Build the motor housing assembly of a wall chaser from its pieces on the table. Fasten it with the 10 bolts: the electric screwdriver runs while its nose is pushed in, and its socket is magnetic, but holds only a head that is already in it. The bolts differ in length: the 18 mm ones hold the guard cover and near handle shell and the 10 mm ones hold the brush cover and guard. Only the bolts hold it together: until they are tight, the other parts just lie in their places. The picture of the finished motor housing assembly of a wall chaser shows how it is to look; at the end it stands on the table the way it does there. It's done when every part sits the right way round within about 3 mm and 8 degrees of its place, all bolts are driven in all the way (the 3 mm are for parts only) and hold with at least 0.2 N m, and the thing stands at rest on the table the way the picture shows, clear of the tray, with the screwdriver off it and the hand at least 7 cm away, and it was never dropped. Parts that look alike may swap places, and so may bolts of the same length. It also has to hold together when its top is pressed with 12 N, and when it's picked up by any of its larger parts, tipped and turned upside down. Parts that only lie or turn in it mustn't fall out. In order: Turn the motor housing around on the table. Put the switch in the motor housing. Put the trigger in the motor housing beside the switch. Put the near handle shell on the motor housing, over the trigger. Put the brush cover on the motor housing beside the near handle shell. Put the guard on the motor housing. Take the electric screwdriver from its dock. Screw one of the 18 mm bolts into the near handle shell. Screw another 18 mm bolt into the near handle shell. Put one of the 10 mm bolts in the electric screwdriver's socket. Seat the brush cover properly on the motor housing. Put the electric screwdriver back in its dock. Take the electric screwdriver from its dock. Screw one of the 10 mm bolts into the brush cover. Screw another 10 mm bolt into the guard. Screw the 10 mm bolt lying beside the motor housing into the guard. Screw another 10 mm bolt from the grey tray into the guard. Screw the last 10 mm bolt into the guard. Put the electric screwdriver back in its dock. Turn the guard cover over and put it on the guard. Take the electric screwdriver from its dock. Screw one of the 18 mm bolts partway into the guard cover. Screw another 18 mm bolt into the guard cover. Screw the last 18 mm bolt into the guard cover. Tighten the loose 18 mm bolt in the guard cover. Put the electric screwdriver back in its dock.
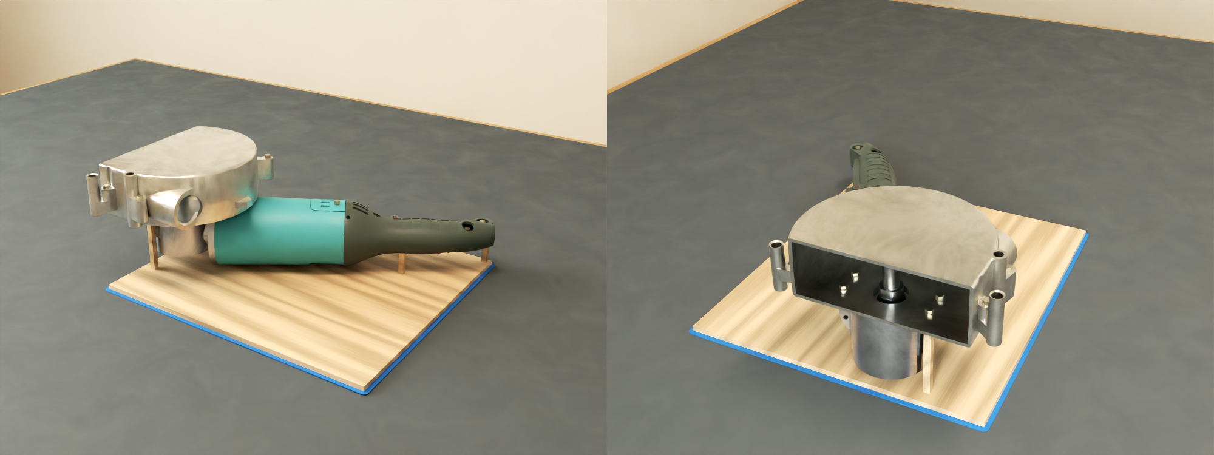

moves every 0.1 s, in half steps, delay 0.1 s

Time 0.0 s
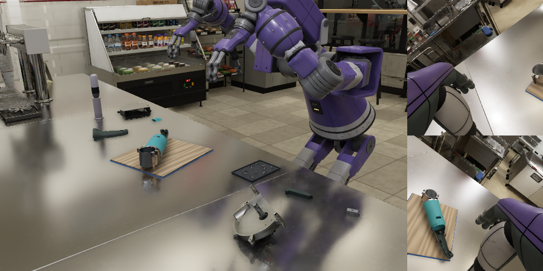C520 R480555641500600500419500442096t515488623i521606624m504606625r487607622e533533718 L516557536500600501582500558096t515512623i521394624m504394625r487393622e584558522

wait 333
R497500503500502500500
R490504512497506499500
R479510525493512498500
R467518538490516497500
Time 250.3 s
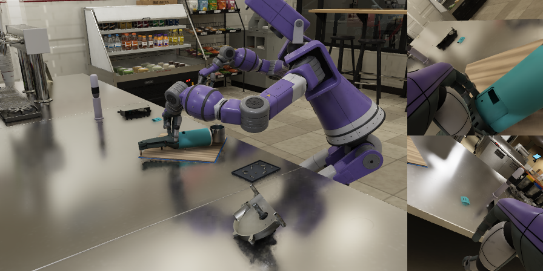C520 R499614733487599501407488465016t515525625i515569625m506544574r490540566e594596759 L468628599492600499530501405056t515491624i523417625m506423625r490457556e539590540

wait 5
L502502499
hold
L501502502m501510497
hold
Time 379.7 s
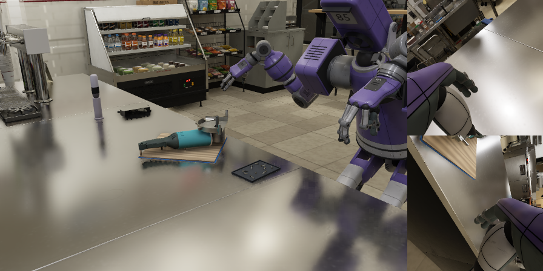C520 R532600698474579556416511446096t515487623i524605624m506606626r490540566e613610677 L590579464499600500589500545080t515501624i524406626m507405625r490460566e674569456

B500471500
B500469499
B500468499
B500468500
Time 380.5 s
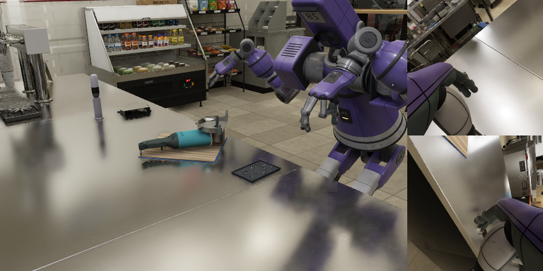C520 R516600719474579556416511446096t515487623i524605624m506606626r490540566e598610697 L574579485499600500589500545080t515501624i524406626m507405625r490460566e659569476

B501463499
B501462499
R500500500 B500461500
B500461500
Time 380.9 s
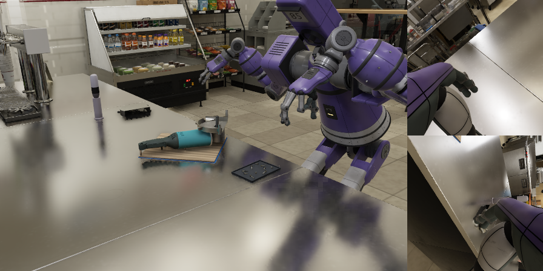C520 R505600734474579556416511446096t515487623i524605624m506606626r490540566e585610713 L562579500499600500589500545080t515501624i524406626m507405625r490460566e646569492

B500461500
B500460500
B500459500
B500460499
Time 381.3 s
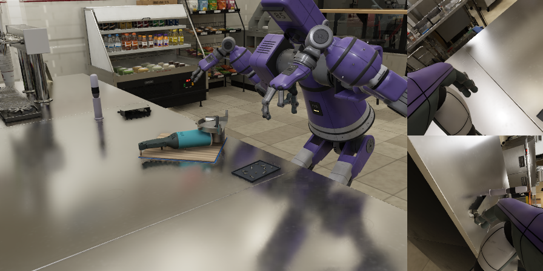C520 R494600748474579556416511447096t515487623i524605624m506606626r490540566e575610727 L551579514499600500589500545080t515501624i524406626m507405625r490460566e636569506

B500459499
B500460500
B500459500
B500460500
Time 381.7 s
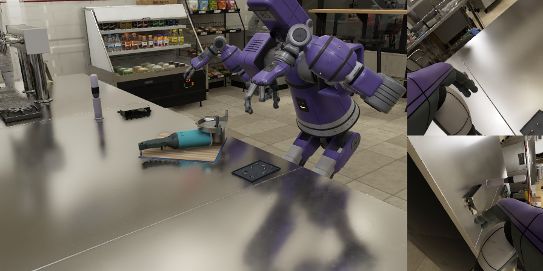C520 R485600761474579556416511447096t515487623i524605624m506606626r490540566e567610738 L542579527499600500589500545080t515501624i524406626m507405625r490460566e628569517

B500460499
B500460499
B500461500
B500461500
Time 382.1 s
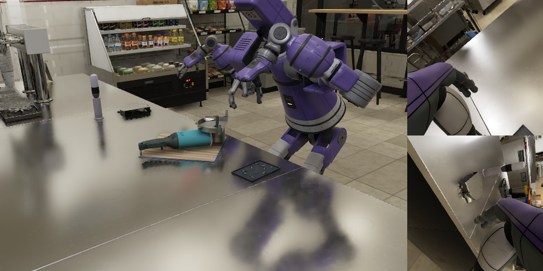C520 R475600775475579556416511447096t515487623i524605624m506606626r490540566e557610752 L531579541499600500590500545080t515501624i524406626m507405625r490460566e617569531

B500462500
B500463500
B500464500
B500465499
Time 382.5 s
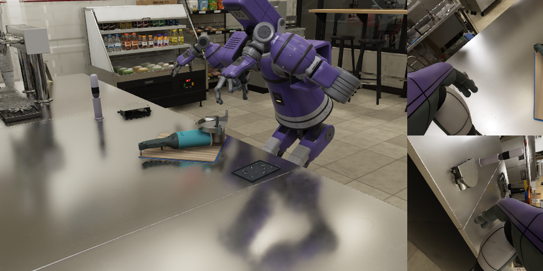C520 R465600789475579556416511447096t515487623i524605624m506606626r490540566e547610766 L521579554499600500589500545080t515501624i524406626m507405625r490460566e607569545

B500466499
B500466500
B500468500
B500469500
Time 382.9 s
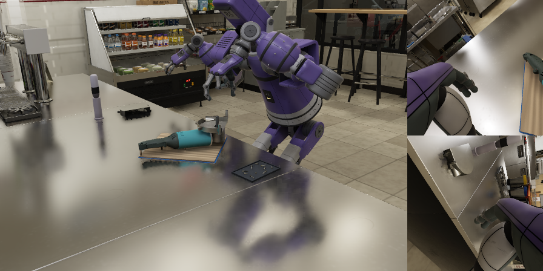C520 R455600802475579556416511447096t515487623i524605624m506606626r490540566e536610781 L511579568499600500590500544080t515501624i524406626m507405625r490460566e596569560

B500470500
B500471500
B501473500
B501474500
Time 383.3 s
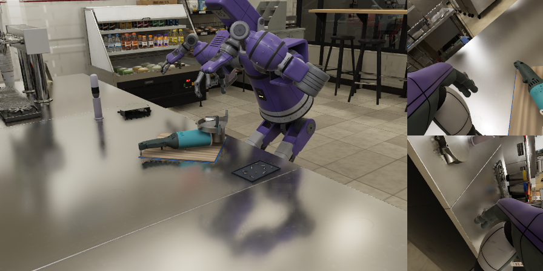C520 R449600811475579556416511447096t515487623i524605624m506606626r490540566e530610788 L504579577499600500590500544080t515501624i524406626m507405625r490460566e590569567

B500477499
B500478499
B500479500
B500480500
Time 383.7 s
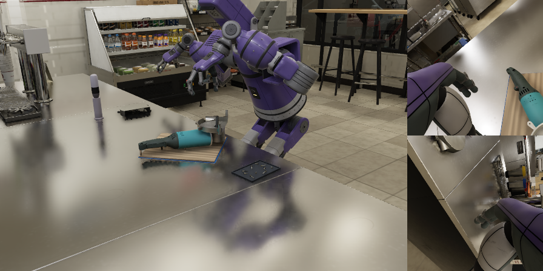C520 R443600819475579556416511447096t515487623i524605624m506606626r490540566e524610797 L498579585499600500590501544080t515501624i524406626m507405625r490460566e583569576

B500482500
B500485500
B500487500
B500488500
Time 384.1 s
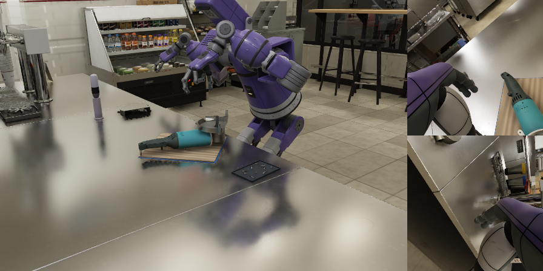C520 R438600825475579556416511447096t515487623i524605624m506606626r490540566e519610803 L494579591499600500590500544080t515501624i524406626m507405625r490460566e578569582

B500490500
B500492500
B500494500
B500495500
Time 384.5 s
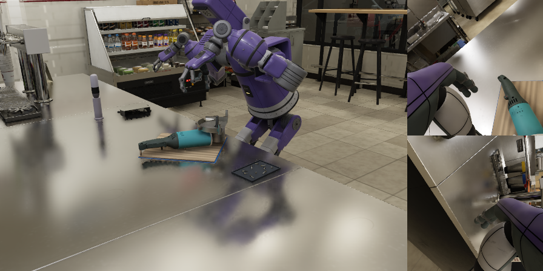C520 R436600829475579556416511447096t515487623i524605624m506606626r490540566e517610807 L491579594499600500590500544080t515501624i524406626m507405625r490460566e576569585

hold
hold
hold
hold
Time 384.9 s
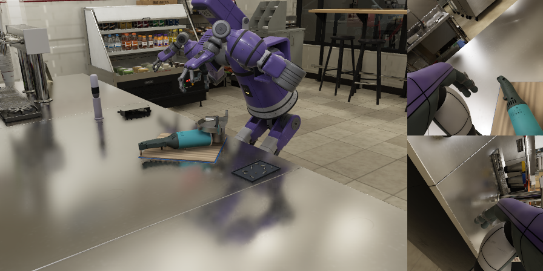C520 R435600829475579556416511447096t515487623i524605624m506606626r490540566e516610808 L491579595499600500590500544080t515501624i524406626m507405625r490460566e575569586

hold
hold
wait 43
Rt500503501i500499501
R500486500t500511502i500493501m500494500
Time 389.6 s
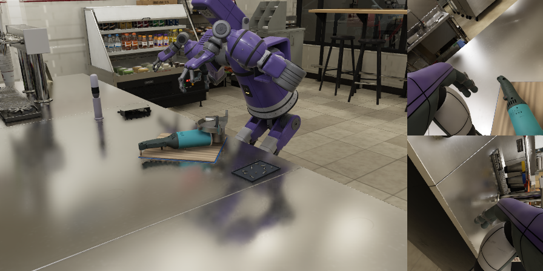C520 R435600829475579556416511447096t515488623i524605624m506606626r490540566e516610808 L491579595499600500590500544080t515501624i524406626m507405625r490460566e575569586

R500462500t500516502i500488501m500488500
R499438496496500499500t500513500i500487500
R496418489490502497500t499502500i500496500m500490500e480428537
R487424471476504494500t499502500i500497500m500495500e488408543
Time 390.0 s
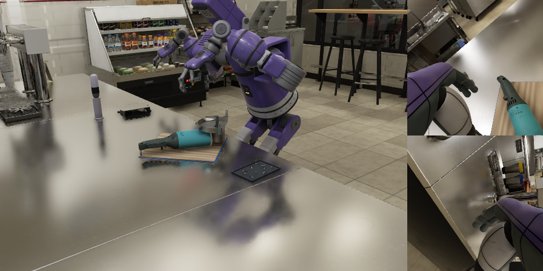C520 R435590829475580555416510447074t516504625i524591626m506595626r490540566e512600813 L491579595499600500590500544080t515501624i524406626m507405625r490460566e575569587

R476450447456508491500t500501500i500501500m500501500e482418532
R464472432443510489500t501512500i500495500m500498500r500500499
R460488425440510488500t501526498i499488500m500490499r500500497
R462496418445508488500t502538493i499481499m500482497
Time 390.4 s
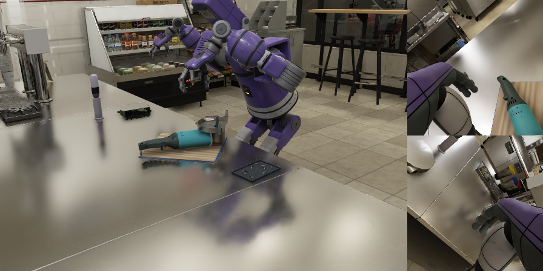C520 R431581818483594531414501449070t515506625i524590626m506592626r490540565e507589817 L491579595499600500590501544080t515501624i524406626m507405625r490460566e575569586

R464498407449504489500t499489500i500504500m500501500r500500502e463494497
R465498400457500488500
R469502398468496488500
R469502403473494491500
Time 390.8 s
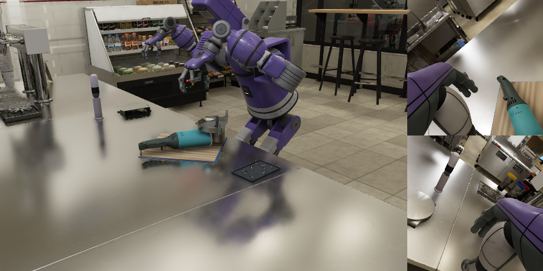C520 R422581793495600492412491454064t515509625i523588626m506588625r490540566e495587816 L491579595499600500590501544080t515501624i524406626m507405625r490460566e575570586

R468500407476494492500
R465500404475494490500
R465500404478492491500
R466500402478492491500
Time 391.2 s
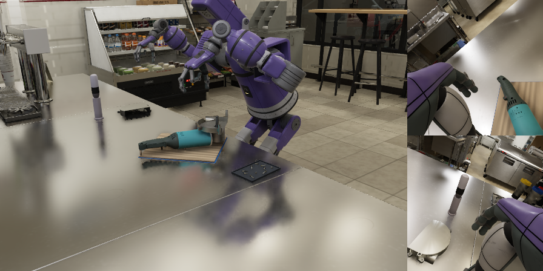C520 R416581772503596474413490451070t515504625i523589626m506589625r490540566e486584814 L491579595499600500590501544080t515501624i524406626m507405625r490460566e575570586

R467500399480492492500
R468500401485490493500
R467502397486488492500
R470504400489488493500
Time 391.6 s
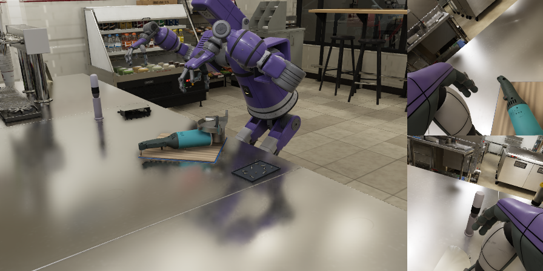C520 R410580752511592463416489447070t515504625i523589626m506589625r490540566e479580812 L491579595499600500590500544080t515501624i524406626m507405625r490460566e575570586

R475504398492488495500
R480502399492488495500
R482500398492488495500
R482498398496488495500
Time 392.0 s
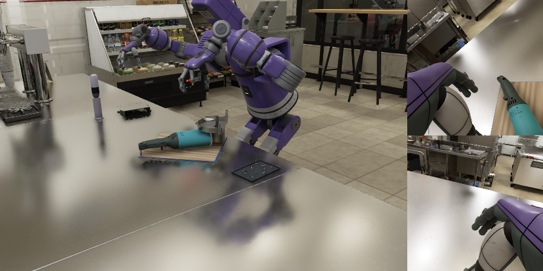C520 R405581729521589458421490440070t515504625i523589626m506589625r490540566e467571806 L491579595499600500590500544080t515501624i524406626m507405625r490460566e575570586

R479498397499488498500
R477498396504490499500
R474496394511490500500
R463496399518494504500
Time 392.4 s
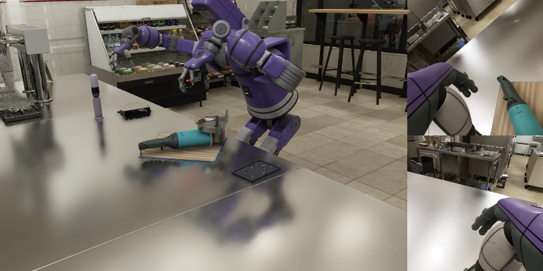C520 R400580704528588462427494432070t515504625i523589626m506589625r490540566e451557790 L491579595499600500590500544080t515501624i524406626m507405625r490460566e575570586

R446500411524500508500
R427500441533512514500
R411502484539528520500
R413498530534538522500
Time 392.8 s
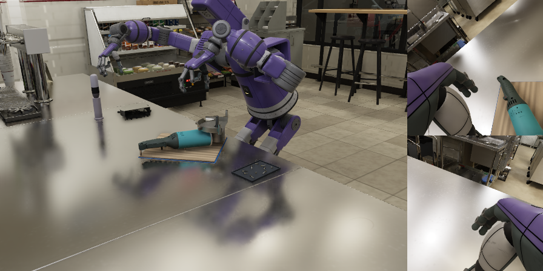C520 R387581689521596480424503435070t515504625i523589626m506589625r490540566e443544769 L491579595499600500590500544080t515501624i524406626m507405625r490460566e575570586

R427498567525540521500e502486495
R437498585520540518500
R438498587515542518500
R448496574513536517500
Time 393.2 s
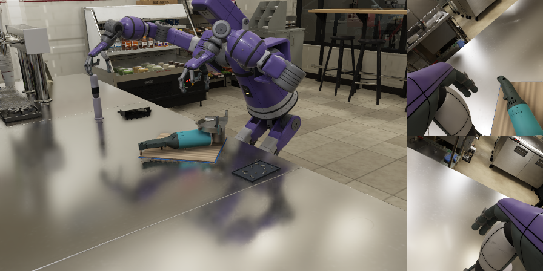C520 R373581700506600493410502457070t515504625i523589626m506589625r490540566e443542768 L491579595499600500590501544080t515501624i524406626m507405625r490460566e575570586

R463498561511528513500
R479500542507516508500
R492500518503506503500
hold
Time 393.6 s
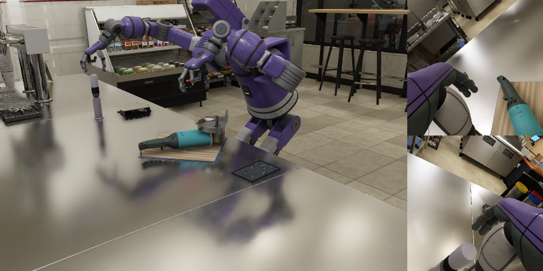C520 R364580713496600499403496477070t515504625i523589626m506589625r490540566e444542770 L491579595499600500590500544080t515501624i524406626m507405625r490460566e575570586

hold
hold
hold
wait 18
R500504500
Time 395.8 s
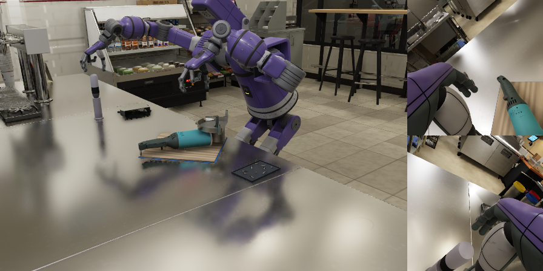C520 R364580714496600500403496477070t515504625i523589626m506589625r490540566e444541770 L491579595499600500590500544080t515501624i524406626m507405625r490460566e575570586

R498520501
R494542502
R492558503499500498500
R492562503497500499500
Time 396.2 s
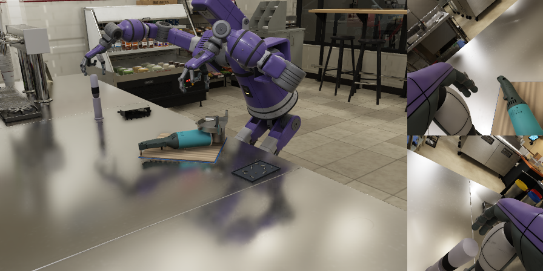C520 R363586714496600500403496477070t515504625i523589626m506589625r490540566e444543771 L491579595499600500590500544080t515501624i524406626m507405625r490460566e575570586

R492566503
R494564502
R497554499
R501538496
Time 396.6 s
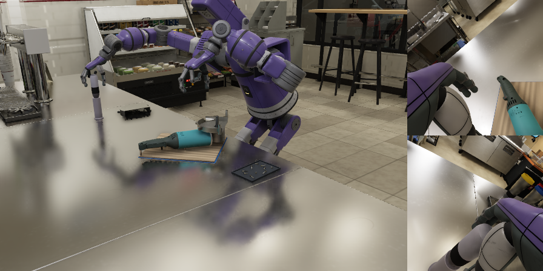C520 R362600714497600499403497477070t515504625i523589626m506589625r490540566e443547771 L491579595499600500590500544080t515501624i524406626m507405625r490460566e575570586

R501520497
hold
hold
hold
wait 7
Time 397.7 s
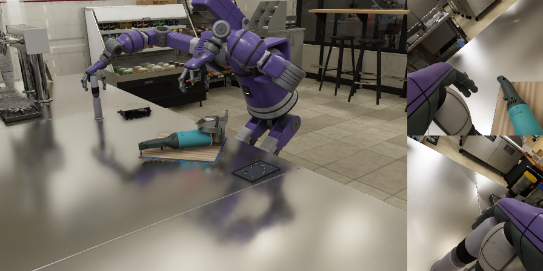C520 R362604714497600499403496477070t515504625i523589626m506589625r490540566e442549771 L491579595499600500590500544080t515501624i524406626m507405625r490460566e575570586

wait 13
R499502498
R501506496
R501506497
R502506499
R500506500
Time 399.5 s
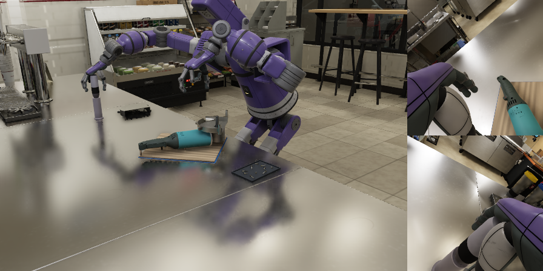C520 R362605713497600499403496477070t515504625i523589626m506589625r490540566e442549771 L491579595499600500590500544080t515501624i524406626m507405625r490460566e575570586

R500508500
hold
R500500500
hold
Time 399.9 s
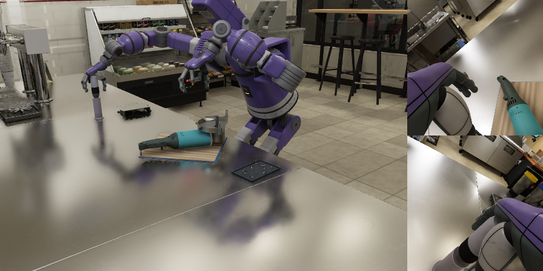C520 R362605713496600498403496477070t515504625i523589626m506589625r490540566e442549771 L491579595499600500590501544080t515501624i524406626m507405625r490460566e575570586

hold
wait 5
Rt500502500i500498500m500496500
Rt500503500i500497500m500495500
Ri500497500m500495500
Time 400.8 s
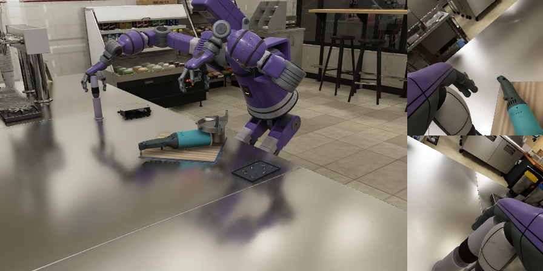C520 R362605713497600499403496477068t515505625i523588626m506587625r490540566e442549771 L491579595499600500590500544080t515501624i524406626m507405625r490460566e575570586

Rt500503500i500496500m500495500
Rt500503500i500496500m500495500
Ri500496500m500495500
Rt500503500i500496500m500495500
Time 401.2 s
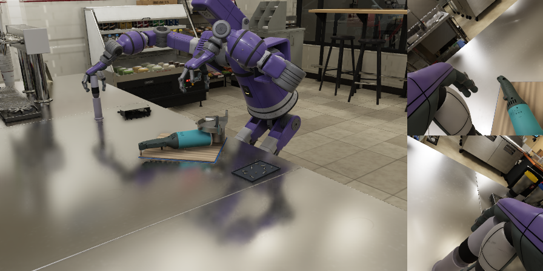C520 R362605713497600499403496477060t515508625i523584626m506581625r490540566e442549771 L491579595499600500590500544080t515501624i524406626m507405625r490460566e575570586

Rt500503500i500496500m500495500
Rt500503500i500495500m500495500
Rt500503500i500495500m500495500
Rt500504500i500495500m500495500
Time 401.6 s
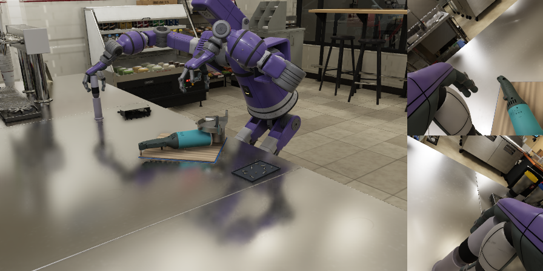C520 R362605713497600499403496477051t515511625i523579626m506575625r490540566e442549771 L491579595499600500590500544080t515501624i524406626m507405625r490460566e575570586

Rt500505500i500494500m500495500
Rt500505500i500494500m500495500
Rt500505500i500494500m500500499
Rt500505500i500494500
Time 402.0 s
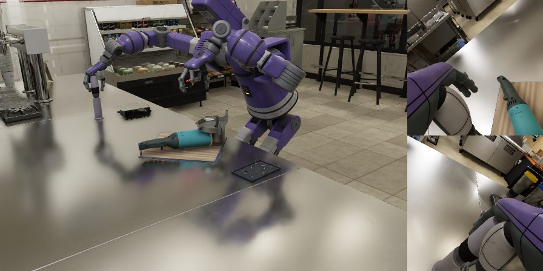C520 R362605713496600499403496477038t515517625i523571626m506570626r490540566e442549771 L491579595499600500590500544080t515501624i524406626m507405625r490460566e575570586

Rt500506500i500499500
Rt500506499
Rt500506499m500501500
Rt501509498i500492498m500497499r500500499
Rt502519495i499486496m500491497r500500497
